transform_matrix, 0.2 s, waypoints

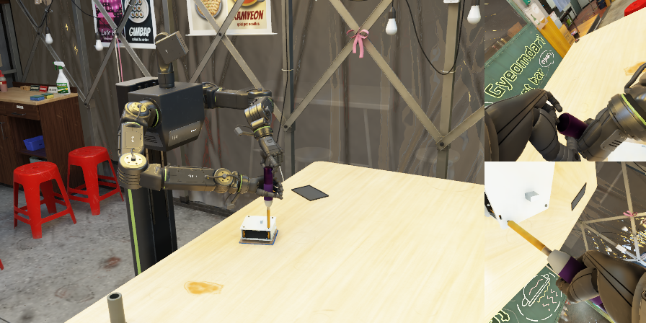R 639 -139 183, 97 6 -23, -9 99 -10, 0, tips 14 41 101, 19 42 105, 5 38 102, -10 38 102, -23 44 91. L 602 -142 264, 0 0 -100, -86 51 0, 30, tips 12 -9 91, 13 -69 91, 5 -36 62, -8 -34 56, -18 -33 50. Base. Camera 1445 -1531 837, -54 78 -31, 83 55 -5
right matrix: -0.224 -0.087 0.971 0.639 -0.122 0.991 0.061 -0.139 -0.967 -0.105 -0.233 0.183; gripper: 0.000; thumb: 0.014 0.041 0.101; index: 0.019 0.042 0.105; middle: 0.005 0.038 0.102; ring: -0.010 0.038 0.102; little: -0.023 0.044 0.091
left matrix: -0.505 -0.863 0.003 0.602 -0.863 0.505 0.001 -0.142 -0.002 -0.002 -1.000 0.264; gripper: 0.030; thumb: 0.012 -0.009 0.091; index: 0.013 -0.069 0.091; middle: 0.005 -0.036 0.062; ring: -0.008 -0.034 0.056; little: -0.018 -0.033 0.050
base: 0.000 0.000 0.000

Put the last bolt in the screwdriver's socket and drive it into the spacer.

right matrix: -0.226 -0.089 0.970 0.639 -0.124 0.990 0.061 -0.139 -0.966 -0.107 -0.235 0.183; thumb: 0.014 0.064 0.087; index: 0.015 0.015 0.088; middle: 0.004 0.033 0.099
left matrix: -0.505 -0.863 0.003 0.601 -0.863 0.505 0.001 -0.142 -0.003 -0.002 -1.000 0.260; thumb: 0.012 -0.010 0.091; index: 0.013 -0.068 0.091; middle: 0.005 -0.037 0.062; ring: -0.008 -0.034 0.055
